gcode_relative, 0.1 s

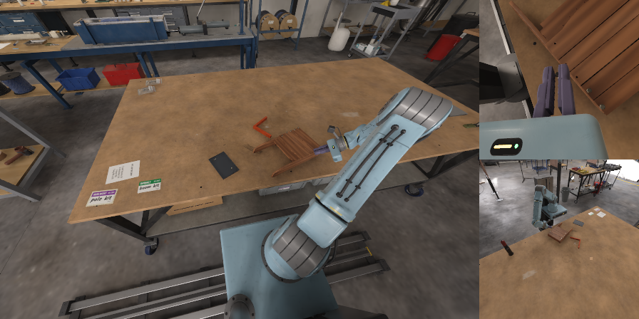R 429 -289 92, 21 80 -56, 97 -26 0, 6. Base. Camera 13 170 675, 60 -12 -79, -20 -98 0

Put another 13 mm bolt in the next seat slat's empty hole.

G91 G1 X-0.7 Y-0.3 Z-0.7 A0.0 B0.0 C0.0 S0.1
